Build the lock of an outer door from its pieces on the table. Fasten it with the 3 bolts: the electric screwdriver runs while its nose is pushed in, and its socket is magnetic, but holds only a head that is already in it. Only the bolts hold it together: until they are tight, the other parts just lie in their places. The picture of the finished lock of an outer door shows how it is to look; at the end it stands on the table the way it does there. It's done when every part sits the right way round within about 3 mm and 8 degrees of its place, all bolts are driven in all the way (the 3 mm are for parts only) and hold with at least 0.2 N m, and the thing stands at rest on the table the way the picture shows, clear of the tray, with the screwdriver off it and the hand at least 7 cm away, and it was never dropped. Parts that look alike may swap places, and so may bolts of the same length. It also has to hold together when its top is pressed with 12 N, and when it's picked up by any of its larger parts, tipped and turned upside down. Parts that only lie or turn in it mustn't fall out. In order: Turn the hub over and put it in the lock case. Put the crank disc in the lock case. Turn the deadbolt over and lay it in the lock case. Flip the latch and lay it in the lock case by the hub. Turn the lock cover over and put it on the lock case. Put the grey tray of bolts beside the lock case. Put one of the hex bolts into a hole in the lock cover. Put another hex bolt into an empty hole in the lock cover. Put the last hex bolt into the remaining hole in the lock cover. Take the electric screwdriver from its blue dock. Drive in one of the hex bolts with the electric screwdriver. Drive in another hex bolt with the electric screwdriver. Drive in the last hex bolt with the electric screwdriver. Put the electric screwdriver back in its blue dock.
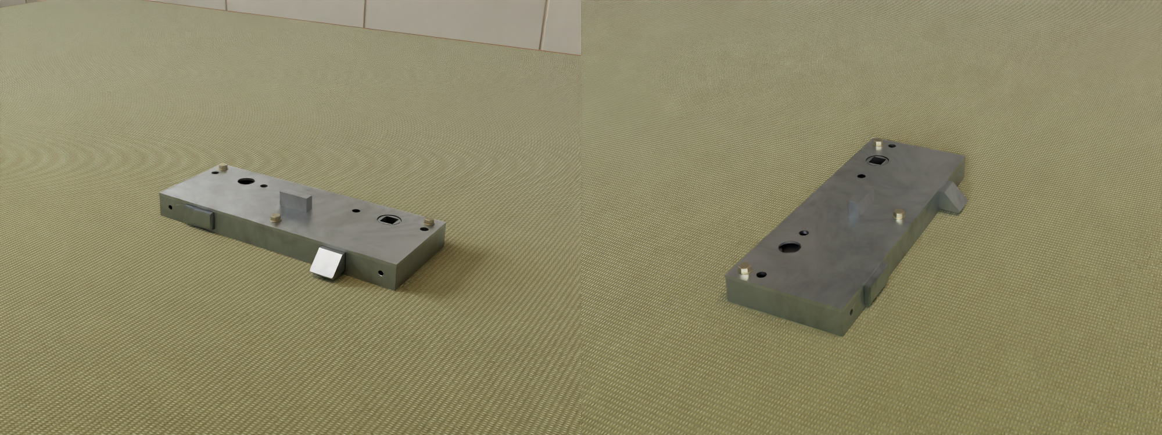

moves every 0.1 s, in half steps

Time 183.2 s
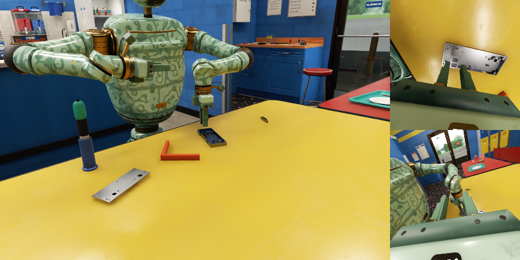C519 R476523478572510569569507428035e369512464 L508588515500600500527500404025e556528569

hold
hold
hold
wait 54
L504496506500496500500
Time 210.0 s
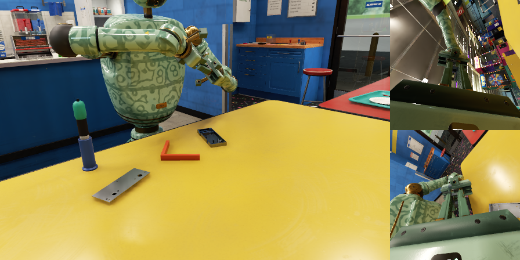C519 R509521506549535580550564442014e409501456 L502526506451467419551564443014e546566617

L500498500500500500515
hold
hold
L498500502
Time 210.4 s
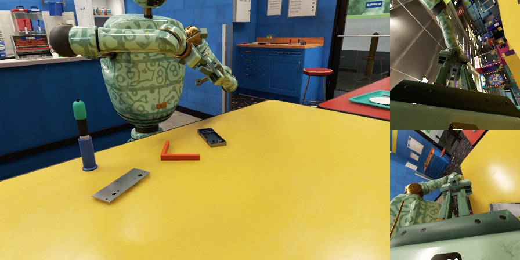C519 R509521506549535580550564442014e409501456 L502526506451467419551564443029e546566617

hold
L500502504
L504504508
L510506518
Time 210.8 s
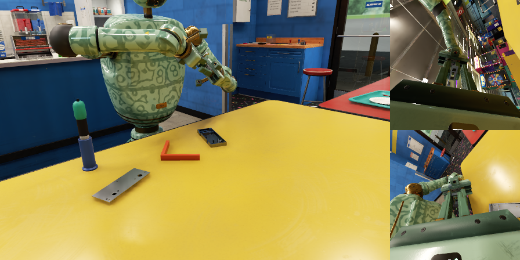C519 R509521506549535580550564442014e410501456 L503526507451467419551564443029e546567618

L516508528
L518512532
L518512532
L516510526
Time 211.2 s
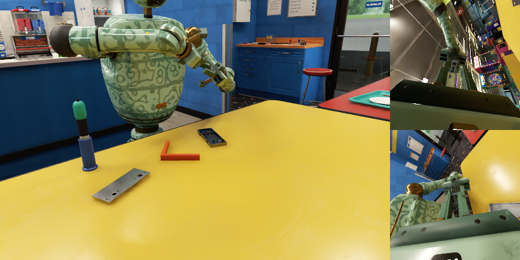C519 R509521506549535580550564442014e409501456 L507529513451467419552564443029e542568625

L510508520
L506504512
hold
hold
hold
